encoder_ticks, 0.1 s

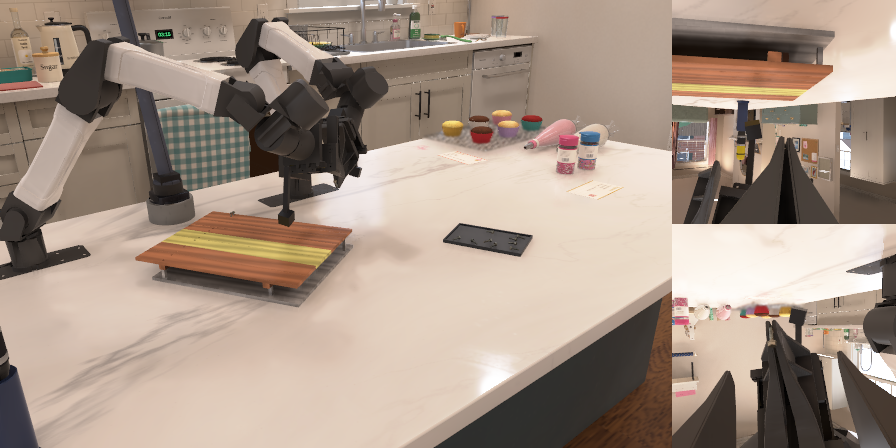R joints 48 37 72 29 31 -54, 328 185 894, -40 83 -38, -85 -49 -17, 70. L joints -9 -32 145 27 39 -53, 316 228 868, 51 -70 -49, 85 51 15, 2. Camera 1176 -420 1209, -75 55 -37, 60 80 -3
2592,2467,2867,2380,2402,1429,70,1950,1689,3699,2358,2496,1444,2

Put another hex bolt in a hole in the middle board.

2593,2468,2867,2377,2403,1430,70,1955,1656,3721,2348,2483,1441,0
